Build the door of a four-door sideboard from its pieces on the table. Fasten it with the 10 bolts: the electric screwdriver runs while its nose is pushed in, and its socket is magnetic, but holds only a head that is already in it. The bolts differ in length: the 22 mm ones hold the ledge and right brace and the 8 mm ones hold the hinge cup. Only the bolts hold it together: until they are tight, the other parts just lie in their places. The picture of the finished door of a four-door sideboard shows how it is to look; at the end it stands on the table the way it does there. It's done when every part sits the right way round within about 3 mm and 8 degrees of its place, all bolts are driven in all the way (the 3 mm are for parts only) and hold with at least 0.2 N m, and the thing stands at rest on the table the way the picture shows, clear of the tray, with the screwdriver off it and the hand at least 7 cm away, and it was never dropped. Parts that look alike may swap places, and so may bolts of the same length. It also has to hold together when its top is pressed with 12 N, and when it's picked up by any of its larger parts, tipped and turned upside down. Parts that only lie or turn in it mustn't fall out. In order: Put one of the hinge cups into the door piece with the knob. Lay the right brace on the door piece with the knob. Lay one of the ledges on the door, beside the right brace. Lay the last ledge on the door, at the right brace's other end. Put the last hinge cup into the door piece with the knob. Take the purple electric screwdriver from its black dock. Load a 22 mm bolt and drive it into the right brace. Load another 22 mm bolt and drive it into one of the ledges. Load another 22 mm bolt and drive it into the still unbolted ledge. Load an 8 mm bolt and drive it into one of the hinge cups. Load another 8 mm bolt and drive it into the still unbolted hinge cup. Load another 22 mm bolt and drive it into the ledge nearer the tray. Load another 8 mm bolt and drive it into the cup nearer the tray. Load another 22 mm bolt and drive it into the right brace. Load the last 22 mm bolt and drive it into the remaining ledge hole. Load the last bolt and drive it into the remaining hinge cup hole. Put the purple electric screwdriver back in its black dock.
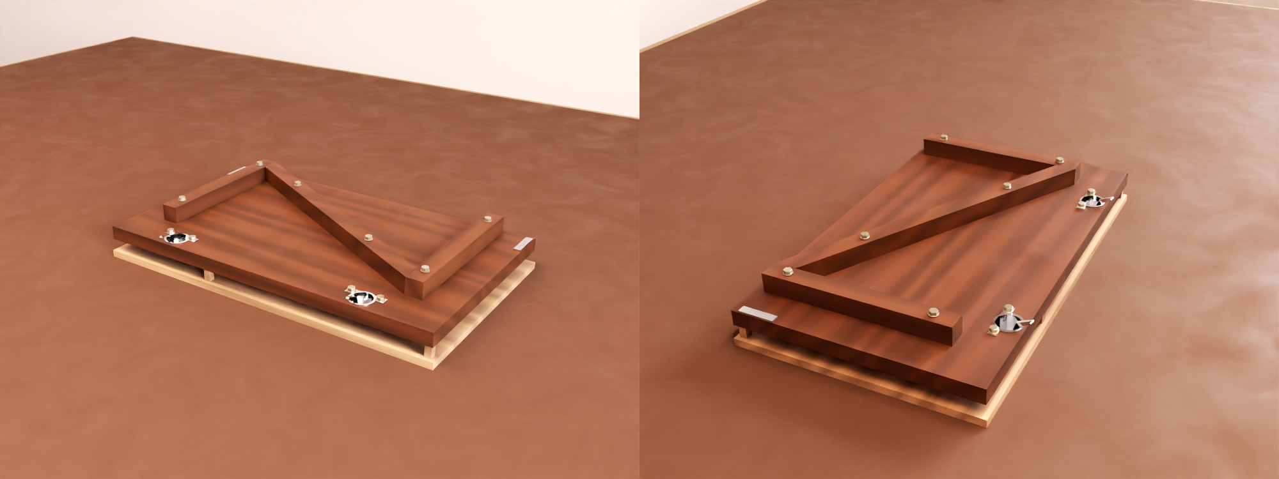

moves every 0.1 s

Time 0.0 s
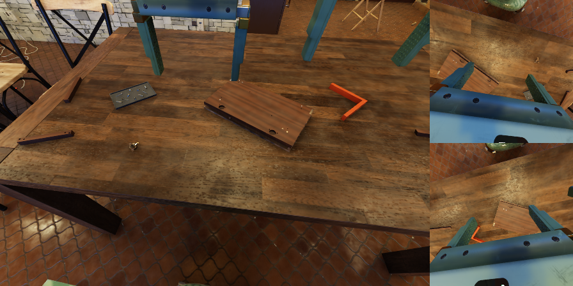C553 R543535306499600499401499510110e597498264 L487545314499600500401499514110e418497296

R500499499 L500499499
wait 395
B500499500
B501494500
B503486501
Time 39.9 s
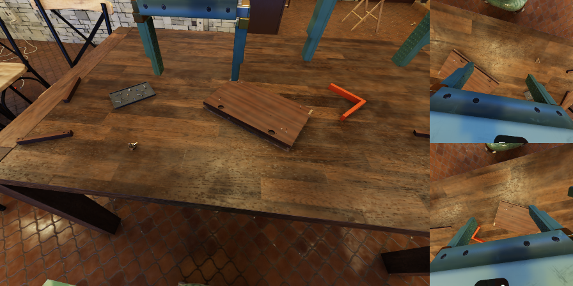C553 R543535306499600499401499510110e597498264 L487545314499600500401499514110e418497296

B504478502
L502500500 B505470503
B507462503
B509454504
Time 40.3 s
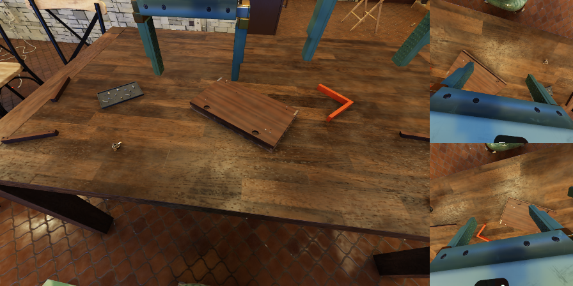C553 R543535306499600499401499510110e595498264 L487545314499600500401499514110e416497296

B510447504
B511442504
B512438505
B512435505
